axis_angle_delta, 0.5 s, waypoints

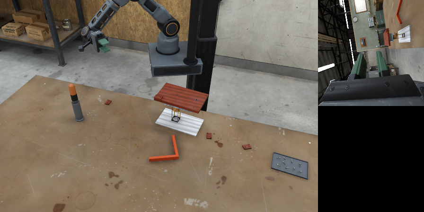R 424 289 289, -53 85 0, -1 0 -100, 27. Base. Camera 276 1594 979, -8 -76 -65, -100 10 0

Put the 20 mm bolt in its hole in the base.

position: 0.1 -0.2 0.1; rotation: 0.00 -0.06 -1.00 0.3
base: -14.9 -0.1 0.4
